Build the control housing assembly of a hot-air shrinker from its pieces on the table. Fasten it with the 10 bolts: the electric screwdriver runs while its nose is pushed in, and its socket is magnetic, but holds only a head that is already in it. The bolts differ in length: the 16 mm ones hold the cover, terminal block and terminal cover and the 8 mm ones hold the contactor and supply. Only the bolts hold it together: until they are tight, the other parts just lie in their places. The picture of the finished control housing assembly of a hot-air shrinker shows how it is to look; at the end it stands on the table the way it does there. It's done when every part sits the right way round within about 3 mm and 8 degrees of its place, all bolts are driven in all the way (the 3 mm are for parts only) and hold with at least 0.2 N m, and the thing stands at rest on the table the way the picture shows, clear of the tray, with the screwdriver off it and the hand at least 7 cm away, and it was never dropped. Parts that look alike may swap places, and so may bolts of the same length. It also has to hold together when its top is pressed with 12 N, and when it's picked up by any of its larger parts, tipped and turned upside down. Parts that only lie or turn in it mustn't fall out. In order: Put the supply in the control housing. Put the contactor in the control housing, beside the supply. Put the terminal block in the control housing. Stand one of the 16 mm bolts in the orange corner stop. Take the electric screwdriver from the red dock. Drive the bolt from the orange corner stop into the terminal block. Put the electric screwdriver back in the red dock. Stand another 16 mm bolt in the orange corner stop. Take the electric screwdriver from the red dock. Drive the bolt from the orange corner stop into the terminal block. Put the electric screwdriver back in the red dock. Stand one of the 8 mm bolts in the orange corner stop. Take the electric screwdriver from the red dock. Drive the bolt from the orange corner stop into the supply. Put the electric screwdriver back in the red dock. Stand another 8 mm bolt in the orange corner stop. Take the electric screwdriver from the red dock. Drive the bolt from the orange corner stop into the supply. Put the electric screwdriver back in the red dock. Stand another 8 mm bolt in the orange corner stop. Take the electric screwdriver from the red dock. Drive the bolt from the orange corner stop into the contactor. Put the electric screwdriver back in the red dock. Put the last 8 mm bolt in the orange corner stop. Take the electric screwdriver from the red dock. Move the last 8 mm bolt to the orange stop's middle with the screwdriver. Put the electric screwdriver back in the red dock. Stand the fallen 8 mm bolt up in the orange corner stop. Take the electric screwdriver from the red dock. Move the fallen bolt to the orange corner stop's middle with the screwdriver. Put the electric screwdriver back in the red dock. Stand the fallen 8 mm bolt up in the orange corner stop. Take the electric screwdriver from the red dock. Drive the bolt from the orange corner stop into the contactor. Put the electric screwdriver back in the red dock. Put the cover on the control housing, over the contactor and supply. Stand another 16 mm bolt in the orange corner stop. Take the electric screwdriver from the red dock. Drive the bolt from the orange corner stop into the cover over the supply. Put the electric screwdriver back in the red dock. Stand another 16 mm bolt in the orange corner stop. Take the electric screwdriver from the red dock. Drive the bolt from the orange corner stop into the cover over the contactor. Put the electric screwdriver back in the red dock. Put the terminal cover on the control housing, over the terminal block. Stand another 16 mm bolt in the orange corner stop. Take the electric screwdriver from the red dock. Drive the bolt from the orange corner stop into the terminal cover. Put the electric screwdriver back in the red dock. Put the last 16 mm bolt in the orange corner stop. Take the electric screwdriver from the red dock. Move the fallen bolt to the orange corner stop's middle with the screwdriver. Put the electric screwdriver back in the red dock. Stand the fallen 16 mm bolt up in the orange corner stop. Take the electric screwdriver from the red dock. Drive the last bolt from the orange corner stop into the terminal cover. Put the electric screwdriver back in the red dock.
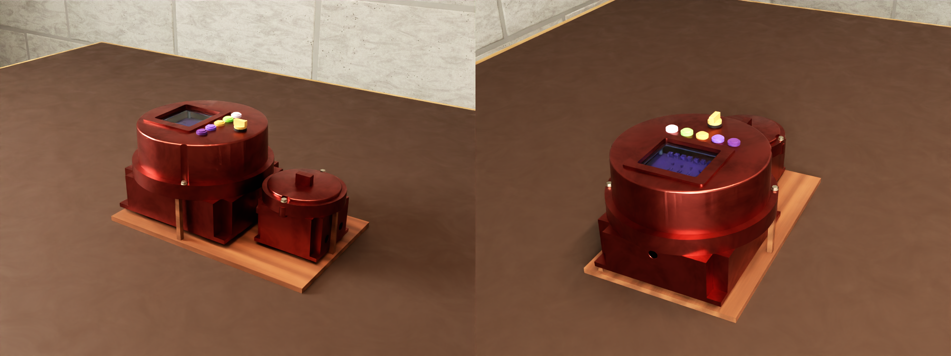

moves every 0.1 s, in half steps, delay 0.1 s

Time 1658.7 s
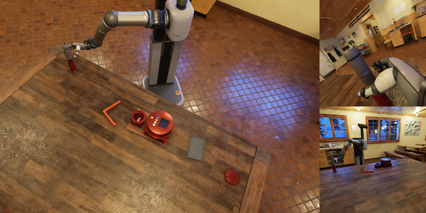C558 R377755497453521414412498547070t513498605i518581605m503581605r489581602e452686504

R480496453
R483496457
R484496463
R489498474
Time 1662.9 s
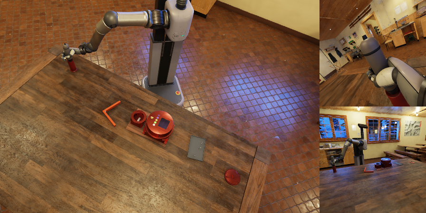C558 R371754486453520414412498547000t513542600i520545604m504545603r489543601e453686503

R503422501t503505499i499492497e524448485
R503414501
R503414501t504505499m500501501r500501500
R503416501i500492497r500501501
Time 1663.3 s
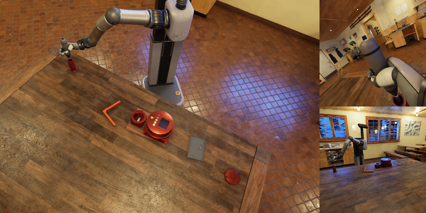C558 R371742486453520414412498547000t512541601i517547604m503545603r489545602e457678500

R502428499t503505498r500501501
R502444499t503505498
R502464499r500499500
hold
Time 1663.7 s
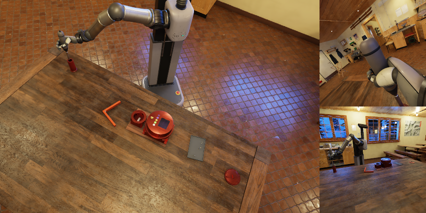C558 R371729486453520414412498547000t513540601i518546604m503546604r489546603e462670498

hold
hold
Rt503504499
Ri499492497
hold
hold
Rt504505499
R503496501502500499500
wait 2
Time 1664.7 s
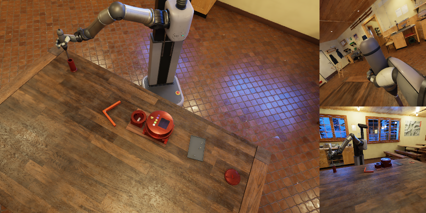C558 R371727486453520414412498547000t513539601i518546604m503546604r489545602e462669498

hold
R504496500
hold
hold
Rt504506498
hold
Rr500501500
hold
hold
Rr501497499
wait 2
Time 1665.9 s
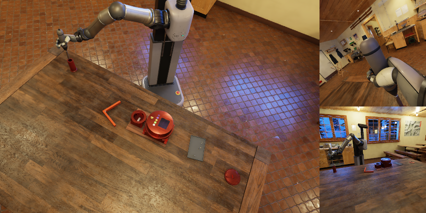C558 R371727486453520414412498547000t514540601i518546604m503546604r489546602e462669498

Rr500499500
Rr499500500
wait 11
Rr500501501
hold
hold
hold
Rt504507498
hold
hold
hold
Rt504507497
hold
hold
Rt504506498
Ri498491496
hold
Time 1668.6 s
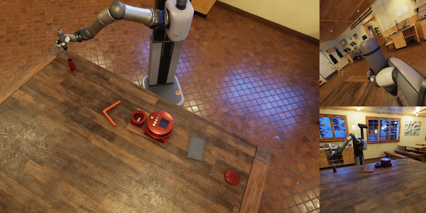C558 R371727486453520414412498547000t514540601i518546604m503546604r489545603e462669498

hold
Ri500492497
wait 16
Rt503507497
hold
hold
Ri500491496
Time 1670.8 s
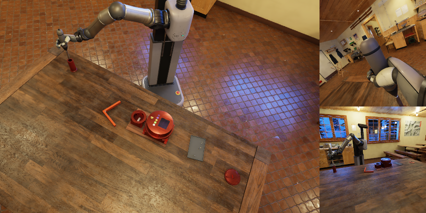C558 R371727486453520414412498547000t514540601i517547604m503546604r489545603e462669498

Rt504506498
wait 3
R508494495503498501500
R518490487503492501500
R533484473504486502500
R550476459504478502500
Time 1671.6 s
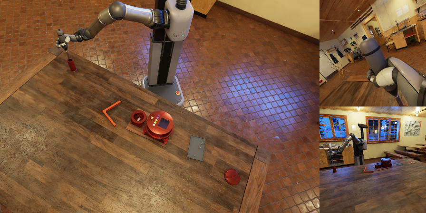C558 R372727485455521413411497546000t514540601i518546604m503546604r489545603e463668497

R567472444507470503500
R581472433508462505500
R588476426508458505500
R592484421508458505500
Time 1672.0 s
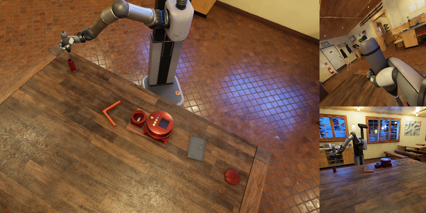C558 R383723476469522408405494530000t514539601i518546604m503546604r489545603e468664495

R591490420508456505500
R592496417509456506500
R593500419510456505500
R594504420510456505500e527496476
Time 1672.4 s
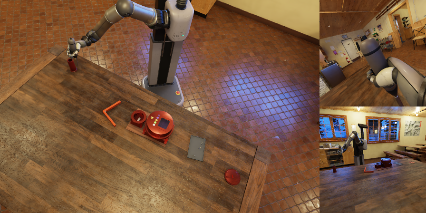C558 R399722461493526404401490504000t514539601i518546604m503546604r489545603e473660493

R594506420508456505500
R594508423508456505500
R592510421508456505500
R592512421509456506500
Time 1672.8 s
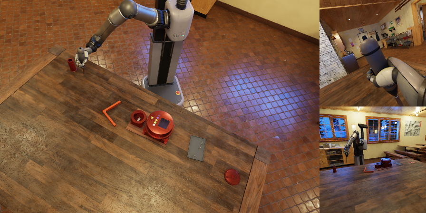C558 R416723446518531407403488478000t514539601i518546604m503546604r489545603e478659489

R591514423509458506500
R589518424509458506500
R589522424508458505500
R591526423509458506500e519526467
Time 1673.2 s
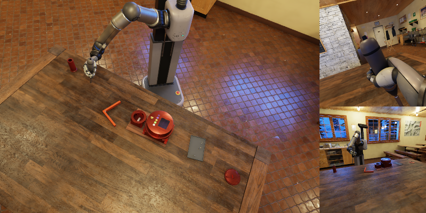C558 R432727432540536416413487452000t514539601i518546604m503546604r489545603e482660485

R588530422509458506500
R585534424509460506500
R584540427508462505500
R582544428508462505500
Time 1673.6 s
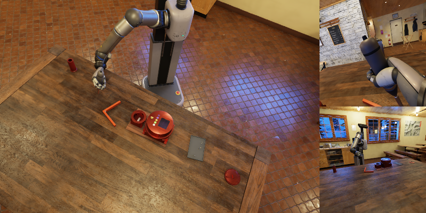C558 R448733417559541431429487431000t514539601i518546604m503546604r489545603e485665479

R571546437508468505500
R555548452505474504500
R533546470504484502500
R515540486t504507497
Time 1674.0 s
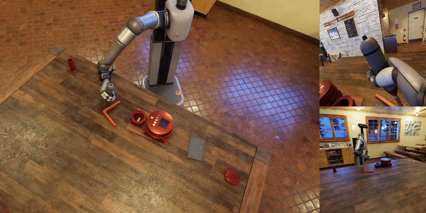C558 R461742405571545447445489417000t514539601i518546604m503546604r489545603e486673473

R505528497
hold
hold
hold
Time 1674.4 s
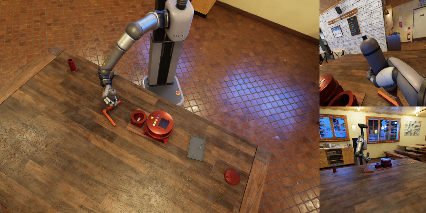C558 R463748403573546450448489415000t514540601i518546604m503546604r489545603e485679471

R499496503499500503500
hold
hold
hold
Rr501500500
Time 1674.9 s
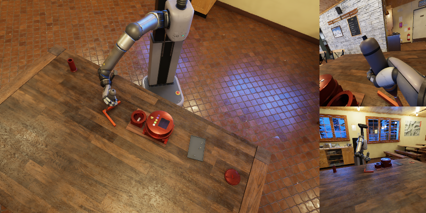C558 R463748403573546449448489415000t514540601i518546604m503546604r490545603e485679471

hold
hold
hold
hold
Rt504506498
hold
hold
hold
hold
hold
hold
hold
hold
hold
Rt504507497
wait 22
R502498503
R500506504
R498516508499500503500
R494522509
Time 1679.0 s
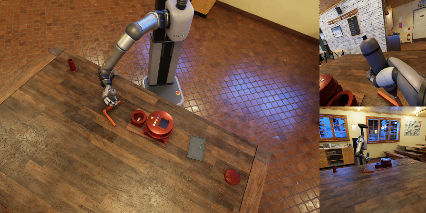C558 R463749403573546449448489415000t514540601i518546604m503546604r490545603e485679471

R493524507t505506498
R496516505
R499506503
Ri499492497r500497498
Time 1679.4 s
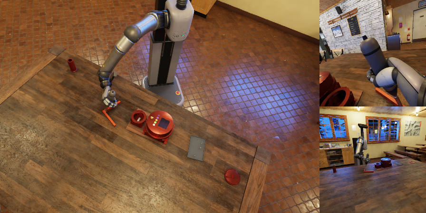C558 R462754404573546449448488415000t514539601i518546604m503546604r490545603e483683471

hold
hold
Rt504507498
Rr500501501
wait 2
